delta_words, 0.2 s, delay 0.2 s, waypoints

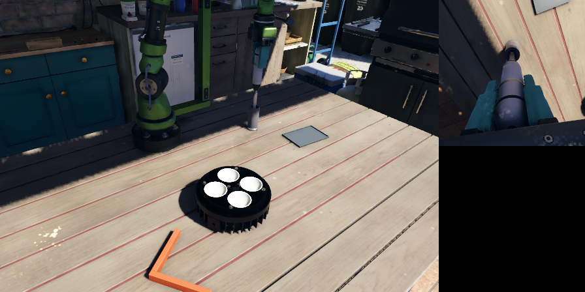R 148 333 1030, 0 100 0, 36 0 -93, 32. Camera 590, 2 55 83, 100 -4 0

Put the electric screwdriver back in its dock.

R down 13 tipaway 0 close 32
